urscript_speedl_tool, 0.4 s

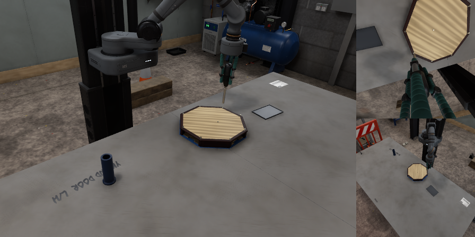R 257 516 1228, -1 100 2, -40 2 -92, 35. Base. Camera 715, 2 52 85, 100 -4 0

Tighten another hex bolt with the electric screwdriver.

speedl(in_tool([0.012, 0.005, -0.009, 0.00, 0.00, 0.00]), a=5)
rq_move(203)
set_base([0.000, 0.000, 0.000])
